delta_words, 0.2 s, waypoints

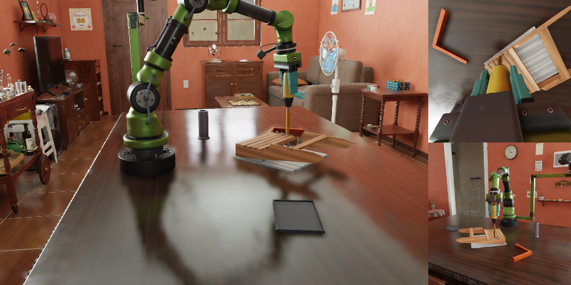R 252 173 1292, 14 99 5, 36 0 -93, 37. Camera 382, 0 27 96, 100 2 0

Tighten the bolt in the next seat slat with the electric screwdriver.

R left 1 down 1 near 1 tipnear 1 tipleft 1 close 10
